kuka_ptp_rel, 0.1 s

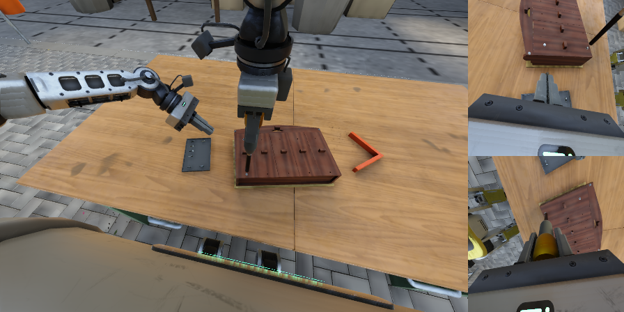R joints 123 10 -105 105 -60 76 -6, 336 22 1009, 1 0 -100, 100 5 1, 34. L joints 79 59 -97 95 -49 52 -76, 450 164 865, 0 -74 -67, -100 0 0, 2. Torso joints 367. Base. Head 11 55. Camera 111 14 1230, 57 11 -82, 20 -98 0

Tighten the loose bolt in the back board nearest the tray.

R: PTP_REL {A1 -0.66, A2 -0.88, A3 0.16, A4 -4.34, A5 0.16, A6 1.83, A7 -2.84}
R: GRIP(24.6)
L: GRIP(0.0)
